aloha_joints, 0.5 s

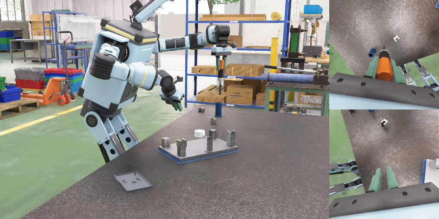R joints 94 78 -91 127 -87 42 -28, 399 -237 147, 21 58 -79, 94 -35 -1, 15. L joints 117 22 -80 78 -88 103 13, 562 119 316, 0 -1 -100, -69 -73 0, 30. Torso joints 444. Base. Camera 826 -2008 558, -26 94 -22, 96 27 0
[2.049, 0.392, -1.388, 1.361, -1.536, 1.793, 0.222, 0.27, 1.634, 1.358, -1.592, 2.219, -1.522, 0.728, -0.492, 0.13, 0.444, 0.000, 0.000, 0.000]

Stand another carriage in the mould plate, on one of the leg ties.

[2.050, 0.391, -1.387, 1.361, -1.535, 1.795, 0.223, 0.00, 1.634, 1.359, -1.592, 2.219, -1.521, 0.727, -0.494, 0.13, 0.444, -0.005, 0.056, 0.001]
